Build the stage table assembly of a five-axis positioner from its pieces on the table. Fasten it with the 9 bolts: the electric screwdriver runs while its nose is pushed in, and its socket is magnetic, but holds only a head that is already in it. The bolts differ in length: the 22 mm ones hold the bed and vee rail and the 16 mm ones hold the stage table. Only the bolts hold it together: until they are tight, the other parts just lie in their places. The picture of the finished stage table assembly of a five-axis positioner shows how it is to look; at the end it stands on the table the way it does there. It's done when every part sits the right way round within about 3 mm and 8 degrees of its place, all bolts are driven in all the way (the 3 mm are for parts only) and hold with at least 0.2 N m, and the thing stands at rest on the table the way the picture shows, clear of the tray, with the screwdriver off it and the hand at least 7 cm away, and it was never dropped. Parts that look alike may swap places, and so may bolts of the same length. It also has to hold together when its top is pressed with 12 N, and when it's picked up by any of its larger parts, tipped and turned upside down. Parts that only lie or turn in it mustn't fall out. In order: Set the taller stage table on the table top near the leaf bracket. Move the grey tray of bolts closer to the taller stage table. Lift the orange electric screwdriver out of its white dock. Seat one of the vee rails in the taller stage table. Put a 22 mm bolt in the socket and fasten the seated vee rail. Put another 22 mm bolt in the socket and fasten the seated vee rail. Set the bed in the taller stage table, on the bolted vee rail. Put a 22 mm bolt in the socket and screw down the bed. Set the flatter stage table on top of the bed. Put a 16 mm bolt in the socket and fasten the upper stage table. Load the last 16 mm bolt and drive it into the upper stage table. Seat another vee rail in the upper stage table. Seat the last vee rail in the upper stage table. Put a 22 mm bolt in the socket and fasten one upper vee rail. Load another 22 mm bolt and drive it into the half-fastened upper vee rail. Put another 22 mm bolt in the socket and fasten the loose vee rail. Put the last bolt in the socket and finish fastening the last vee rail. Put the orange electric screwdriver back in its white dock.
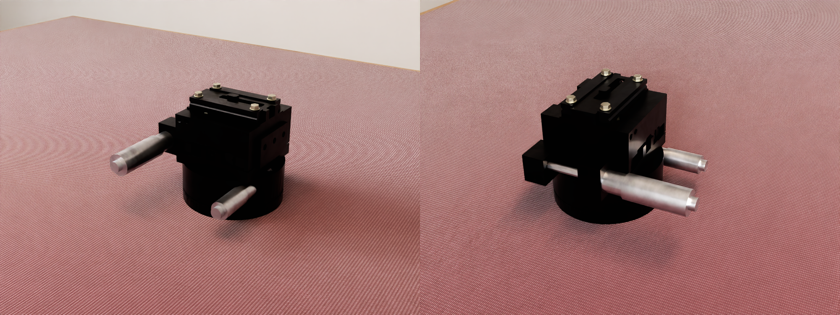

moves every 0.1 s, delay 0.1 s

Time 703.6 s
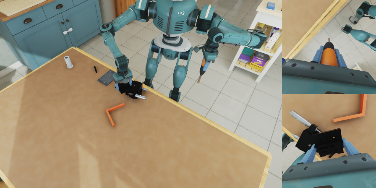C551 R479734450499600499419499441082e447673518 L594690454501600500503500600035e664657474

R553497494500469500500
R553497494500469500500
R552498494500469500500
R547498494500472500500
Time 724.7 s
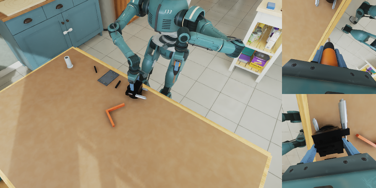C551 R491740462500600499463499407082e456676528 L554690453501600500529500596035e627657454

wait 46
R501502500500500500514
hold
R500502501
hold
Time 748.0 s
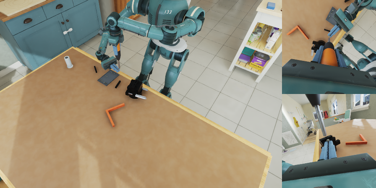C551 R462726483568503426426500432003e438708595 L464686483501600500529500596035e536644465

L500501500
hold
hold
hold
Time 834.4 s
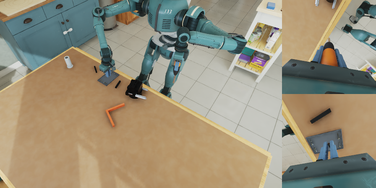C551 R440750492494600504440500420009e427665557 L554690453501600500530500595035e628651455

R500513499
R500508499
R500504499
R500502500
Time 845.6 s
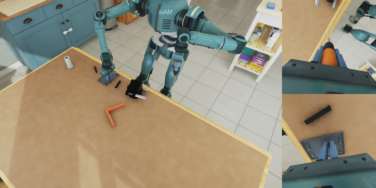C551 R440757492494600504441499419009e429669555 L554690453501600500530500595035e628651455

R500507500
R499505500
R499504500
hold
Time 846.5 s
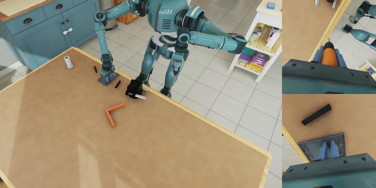C551 R439760492493600504441499419013e429671555 L554690453501600500530500595035e628651455

R500498500
R500493500
R498490501498500498503
R493491504496500495500
R490495506495500493496
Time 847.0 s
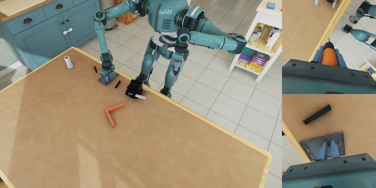C551 R439758492494600503441499419014e428670556 L554690453501600500530500595035e628651455

R491498507495501493500
R494499505496501494500
R496499503497500496500
R496499502498500497500
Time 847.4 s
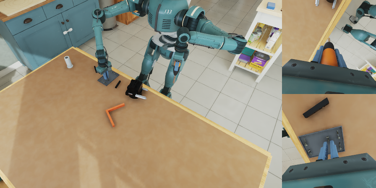C551 R435756495504600496440499420010e425670564 L554690453501600500530500595035e628651455

R498499502498500498500
hold
R499500501
hold
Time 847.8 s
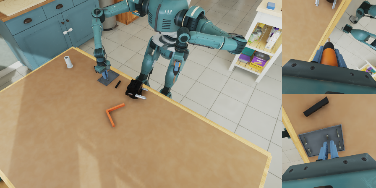C551 R434756495507600493441499420010e424670567 L554690453501600500530500595035e628651455

R500500500
hold
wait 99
R501501499500501500500
R504504497500503500500
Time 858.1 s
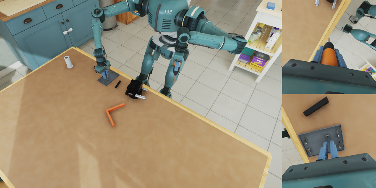C551 R434756495507600493441499420010e424670567 L554690453501600500530500595035e628651455

R506507497500505500500
R505508498500504500500
R503507499
R502505499500501500500
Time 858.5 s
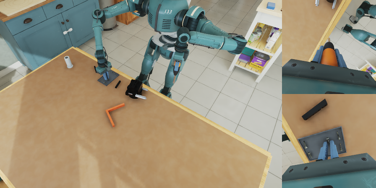C551 R436758494507600493436499423010e425671565 L554690453501600500530500595035e628651455

R501504499
hold
R500501500
hold
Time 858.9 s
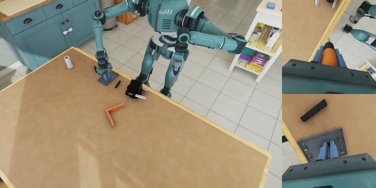C551 R437760494507600493436499424010e425672564 L554690453501600500530500595035e628651455

R501501500500500500490
R501501499
hold
hold
hold
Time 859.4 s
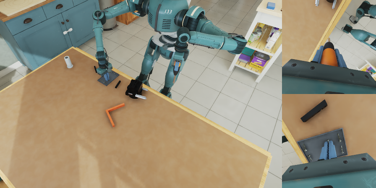C551 R437760494507600493436499424003e425672564 L554690453501600500530500595035e628651455

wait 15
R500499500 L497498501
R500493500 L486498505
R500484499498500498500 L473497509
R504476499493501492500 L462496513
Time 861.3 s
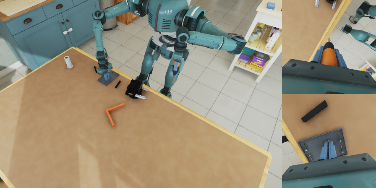C551 R437759494507600493436499423003e425672564 L552690454501600500530500595035e625651454

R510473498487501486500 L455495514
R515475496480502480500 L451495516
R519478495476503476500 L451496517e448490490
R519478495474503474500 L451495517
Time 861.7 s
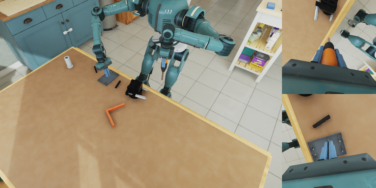C551 R441748492525593475434497425003e422671576 L533689459502600500530500595035e605648447

R519478495474502473500 L452493517
R518478494474502473500 L453494516
R518478494474503473500 L453496515500499501500
R518478494475502474500 L452496515
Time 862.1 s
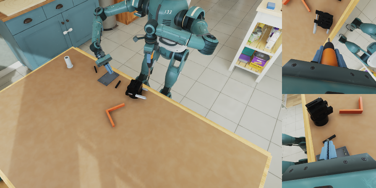C551 R450739490555561443430497429003e423681592 L512687467502600500530500595035e583644445

R518479493476502475500e518535508 L451495516
R517482492480502478500 L451494517
R515486492484501483500 L451495517
R514491492490500490500 L452496516
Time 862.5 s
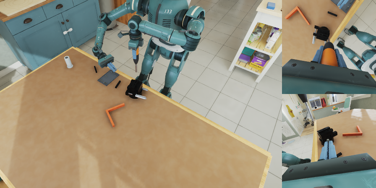C551 R458729487567513427427499432003e431698596 L487685475502600500529499596035e556641453

R512494491496500495500 L454496515
R508497493 L461496513
R506498495 L469498510
R504499497 L478501507
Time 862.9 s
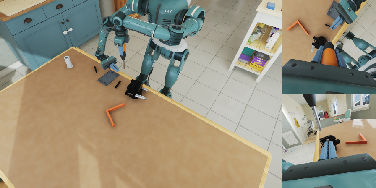C551 R462726484568503427427500432003e433701595 L471684480502600500529499596035e542641461

R502500498 L486503504
L493504502
L498505500
L501504500
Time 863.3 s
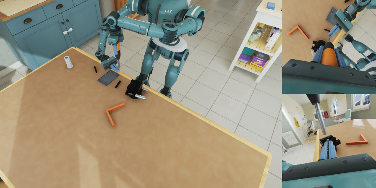C551 R463726483568503427427500432003e433701594 L463685483501600500529500596035e536641465

L501502500
hold
hold
L501499500
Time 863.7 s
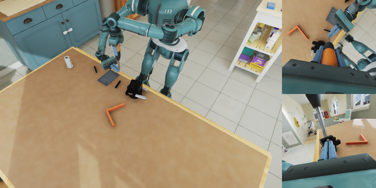C551 R463726483568503427427500432003e433701594 L464687483501600500529500596035e536642465

hold
L500499500
hold
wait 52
L498498501
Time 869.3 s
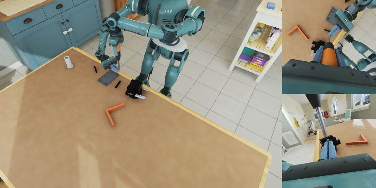C551 R463726483568503427427500432003e433701594 L464687483501600500529500596035e537642465

L495498501
L495500502
L496502502
R501499500 L498502501
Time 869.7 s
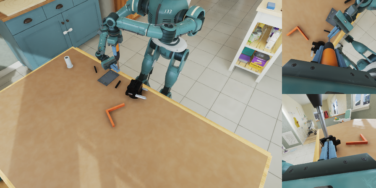C551 R463726483568503427427500432003e433701594 L462687483501600500529500596035e535642466

L500501500
L501501500
L500501500
L500501500
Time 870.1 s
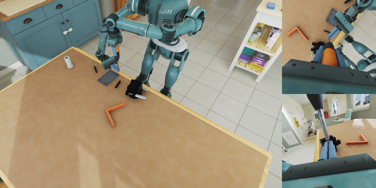C551 R463726483568503427427500432003e433701594 L462688483501600500529500596035e535643466

L500501500500496500500
L501501500500482500500
R500499500499500500500 L501501499500468500500
L501500500500462500500
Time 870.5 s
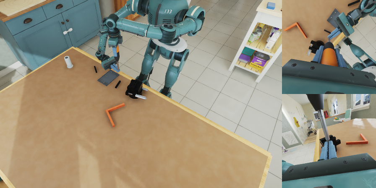C551 R463726483568503427427500432003e433701594 L462689483501600501504499600035e535643466

R500499500 L500500501500461500500
L500499501500461500500
L499498501500461500500
L499498500500461500500
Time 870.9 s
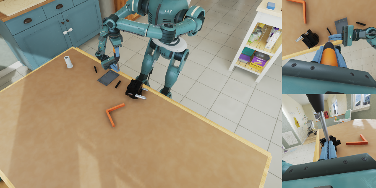C551 R463726483568503427427500432003e433701594 L462689483500600501454500589035e535642466

L499499499500461500500
L500499499500460500500
L501499500500465500500
hold
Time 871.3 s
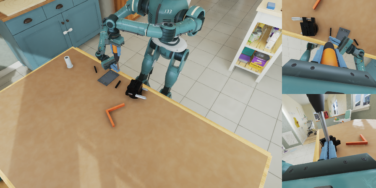C551 R463726483568503427427500432003e433701594 L461690483500600501412500548035e535641467

L500500501499500500500
hold
L500500500500502500500
hold
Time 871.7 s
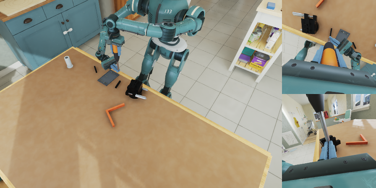C551 R463726483568503427427500432003e433701594 L461690483500600501410500543035e535641467

hold
hold
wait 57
R500500500500500500514
R500500500500500500510
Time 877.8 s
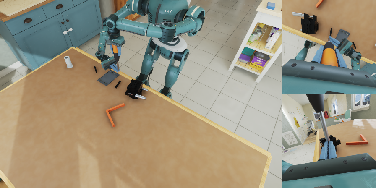C551 R463726483568503427427500432003e433701594 L461690483500600501410500544035e535641467

hold
hold
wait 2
R499500502
R494500508
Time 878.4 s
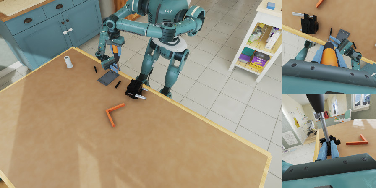C551 R463726483568503427427500432013e433701594 L461690483500600501410500544035e535641467

R488500514502501499500
R483502519509503496500
R481504519518504493500 L501498500500501500500
R485508513527506491500 L505498497500505500500
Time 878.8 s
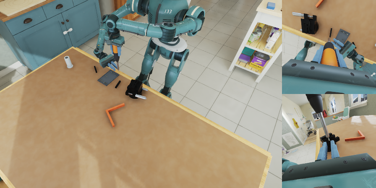C551 R457727489566508425425509435013e431699599 L461690483500600501410500544035e535641467

R490510506533508489500 L510497492500512500500
R493510503535510487500 L516499485500521500500
R493510503535511487503 L521501481500528500500
R493511504534513488500e487468491 L526502477500533500500
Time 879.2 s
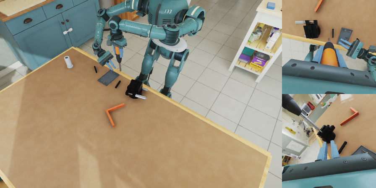C551 R452731492560533427423549459013e426687602 L467690478500600501423500564035e539641463

R493510504534516489497 L528502475500536500500
R492510504533518489500 L529502474501538500500
R493511504532520490500 L528501475501538500500
R494511504531522491500 L528502475500538500500
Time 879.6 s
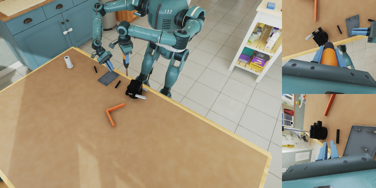C551 R449736494549561438431571515011e420670595 L480691466500600501474499597035e555644452

R493511503530524492500 L528504476499536499500e529502487
R493511503529525494500 L524506479500531499500
R493511504528527495500e500469471 L519507483500525500500
R493511504526529496503e502477473 L512509489500517500500
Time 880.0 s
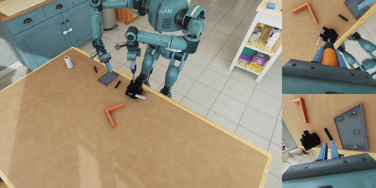C551 R446740494538579451449561560011e419660587 L490694458501600500517499599035e564646449

R493510503524529498500e503486476 L506509495500509500500
R493511503523530500496e504495479 L502508498
R493511504522532501500e503504482 L500506499500501500500e501504500
R494510505521534502500e503507483 L499502500
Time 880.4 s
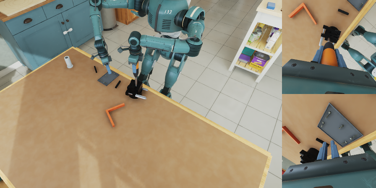C551 R442746496519594472491530595008e421654575 L493698456501600500529499596035e568649447

R494510505519535504500 L500500501
R493512504517535506500e507503475 L501502500
R493510502515534508500 Le500501500
R494509503513530508500e508504476
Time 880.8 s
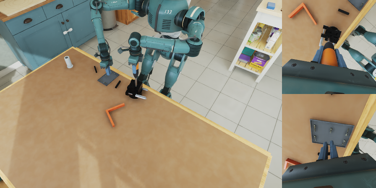C551 R439751498504599490534509594008e423655568 L493699456501600500529500596035e568649447

R495507503511525507500
R496509503508519504500
R497506501505513503500
R499505501503507502500
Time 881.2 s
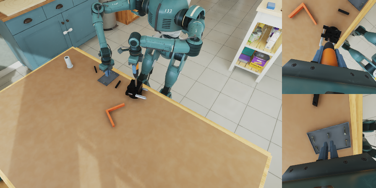C551 R437754499493600506564500576008e427657557 L493699456501600500529500596035e568649447

R500504501502503501500
R500504501
R500503500
R500502500500500500500
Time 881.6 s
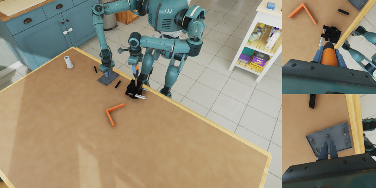C551 R437756499493599508567499575008e427658556 L493699456501600500529500596035e568649447

hold
R500500500
hold
hold
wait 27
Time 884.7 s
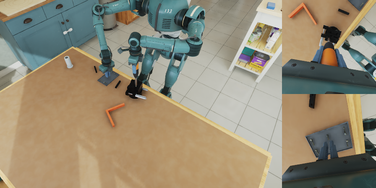C551 R437756499493599508567499575008e427658556 L493699456501600500529500596035e568649447

hold
hold
hold
hold
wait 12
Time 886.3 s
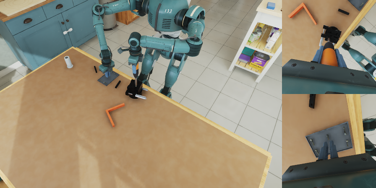C551 R437756499493599508567499575008e427658556 L493699456501600500529500596035e568649447

hold
hold
hold
hold
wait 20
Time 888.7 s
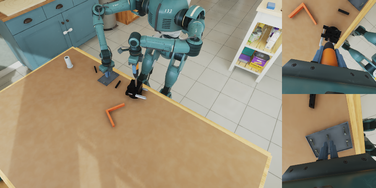C551 R437756499493599508567499575008e427658556 L493699456501600500529500596035e568649447

hold
hold
hold
hold
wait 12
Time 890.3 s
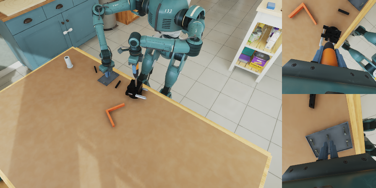C551 R437756499493599508567499575008e427658556 L493699456501600500529500596035e568649447

hold
hold
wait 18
L501500501
L501501501
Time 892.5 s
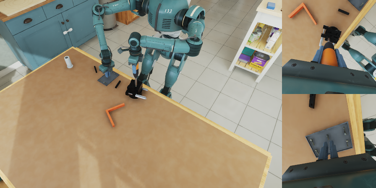C551 R437756499493599508567499575008e427658556 L493699456501600500529500596035e568649447

L500502500
L500502500
L500502500
L501502500
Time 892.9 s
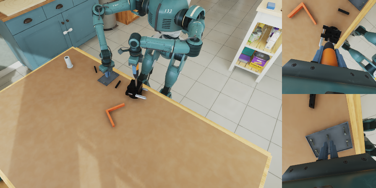C551 R437756499493599508567499575008e427658556 L493700456501600500529500596035e568649447

L501503500
L501504500
L500504500
L500499500
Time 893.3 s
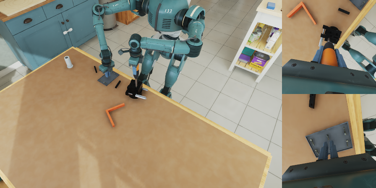C551 R437756499493599508567499575008e427658556 L493702456501600500529500596035e568650447

hold
hold
hold
hold
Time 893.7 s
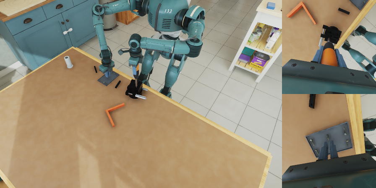C551 R437756499493599508567499575008e427658556 L493702456501600500529500596035e568650447

hold
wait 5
L500500498
L500501498
L501501499
